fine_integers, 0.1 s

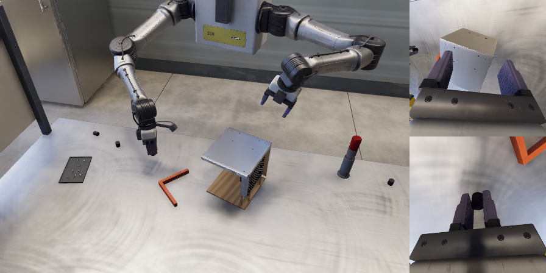R 615 -70 84, 16 18 -97, 81 54 23, 19. L 436 355 317, -11 -28 -95, 5 96 -29, 76. Base. Camera 1382 562 960, -68 -35 -64, -45 89 -1
61475,-6957,8437,14290,27114,3590,1878,43628,35533,31724,-991,-30011,4435,7593,0,0,0

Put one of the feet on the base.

59667,-4233,10781,13408,26847,5902,29,44501,33576,31554,-1379,-29139,6586,7093,24,0,3
